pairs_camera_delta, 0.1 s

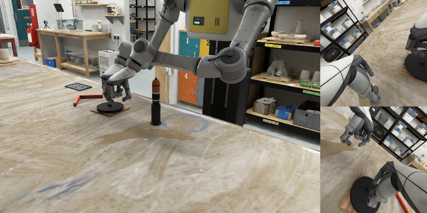R -223 -53 1232, -5 95 31, -64 20 -74, 7, tips 17 34 122, 18 68 124, 7 47 80, -11 43 71. L -172 -21 1067, -1 94 35, 92 -12 36, 19, tips 16 -26 122, 17 -75 123, 7 -47 80, -11 -43 72. Base. Camera 457, 1 -94 -35

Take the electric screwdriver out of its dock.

R: thumb thumb_x=+0 thumb_y=+0 thumb_z=+0 index index_x=+0 index_y=-1 index_z=+0 middle middle_x=+0 middle_y=+0 middle_z=-1 ring ring_x=+0 ring_y=+0 ring_z=+0 | L: position x=+0 y=+0 z=+0 grip=-1 thumb thumb_x=+0 thumb_y=+0 thumb_z=+0 index index_x=+1 index_y=+1 index_z=+0 middle middle_x=+0 middle_y=+0 middle_z=+0 ring ring_x=+0 ring_y=+0 ring_z=+0 | base forward=+0 left=+0 turn_left=+0.0
